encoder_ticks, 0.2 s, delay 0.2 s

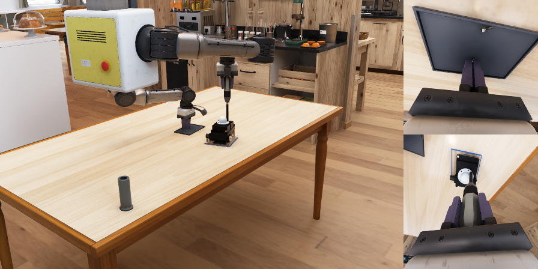R joints 81 37 -91 99 82 -84 -152, 536 -160 272, 2 1 -100, 57 -82 0, 30. L joints 36 7 -42 62 23 -89 125, 560 117 17, 0 9 -100, -100 -5 0, 2. Torso joints 429. Base. Camera -1072 -1215 733, 75 57 -34, 59 -80 -3
2974,2467,1010,3172,2978,1095,316,30,2453,2128,1571,2750,2314,1030,3469,2,429,0,0,2048

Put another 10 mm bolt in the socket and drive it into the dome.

2816,2451,1220,3173,2867,964,287,0,2450,2130,1571,2751,2315,1033,3468,0,429,0,0,2048
